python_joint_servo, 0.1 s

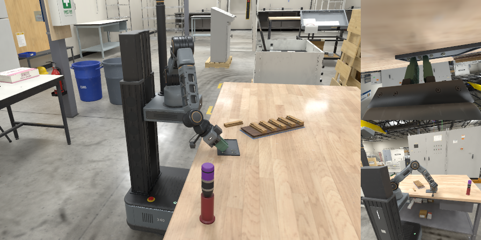R joints 66 46 102 71 47 -136, 374 -394 25, 70 13 -70, -19 98 0, 13. Torso joints 432. Base. Camera 471 -1516 616, -23 89 -38, 97 24 -3
arm.servo_j([1.159, 0.806, 1.788, 1.243, 0.818, -2.370])
arm.gripper.move(0.013)
torso.move(0.432)
base.move(0.000, 0.000, 0.000)

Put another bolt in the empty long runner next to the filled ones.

arm.servo_j([1.160, 0.807, 1.788, 1.244, 0.819, -2.370])
arm.gripper.move(0.000)
base.move(0.000, 0.000, 0.001)
